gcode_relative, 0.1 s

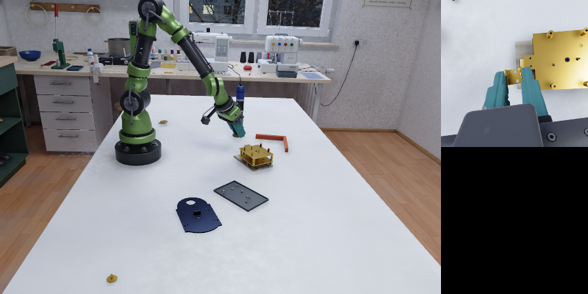R 375 6 103, 46 27 -85, 53 -85 2, 20. Camera 222 -1189 571, 7 91 -41, 100 -5 4

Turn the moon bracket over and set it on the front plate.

G91 G1 X7.3 Y-1.9 Z-5.5 A0.6 B-0.9 C-1.0 S17.2
